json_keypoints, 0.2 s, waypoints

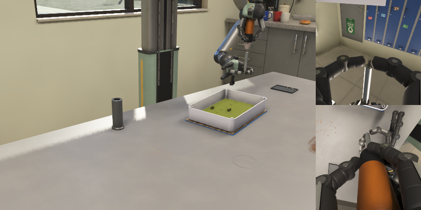R 410 92 291, -6 -1 -100, -86 -50 6, 30, tips 0 -20 144, 23 8 147, 0 27 146, -23 6 147. L 405 87 129, 87 -49 0, 49 87 -1, 8, tips 0 14 129, 23 -100 131, 0 -12 131, -23 -100 131. Base. Camera 1288 -1117 514, -73 58 -35, 62 78 1
{"right": {"points": [416.5, 93.9, 410.7, 431.1, 104.7, 289.5, 388.2, 79.8, 292.3], "thumb": [0.0, -19.8, 144.0], "index": [23.0, 7.6, 146.6], "middle": [0.0, 27.5, 145.7], "ring": [-23.0, 6.4, 146.8]}, "left": {"points": [300.4, 146.2, 129.1, 411.9, 99.5, 128.6, 397.9, 74.7, 128.8], "thumb": [0.0, 13.9, 129.3], "index": [23.0, -99.8, 131.3], "middle": [0.0, -12.2, 131.0], "ring": [-23.0, -100.1, 131.0]}, "base": [0.0, 0.0, 0.000]}

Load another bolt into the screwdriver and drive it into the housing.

{"right": {"points": [416.5, 93.5, 416.9, 424.6, 100.5, 296.1, 394.6, 83.1, 298.1], "thumb": [0.0, 4.9, 133.0], "index": [23.0, -5.5, 140.6], "middle": [0.0, 6.6, 138.6], "ring": [-23.0, -2.5, 142.8]}, "left": {"points": [300.4, 146.3, 129.1, 412.0, 99.8, 128.7, 397.7, 74.5, 128.9], "thumb": [0.0, 14.0, 129.4], "index": [23.0, -101.9, 129.3], "middle": [0.0, -12.3, 130.9], "ring": [-23.0, -102.3, 129.4]}, "base": [0.0, -0.1, 0.000]}
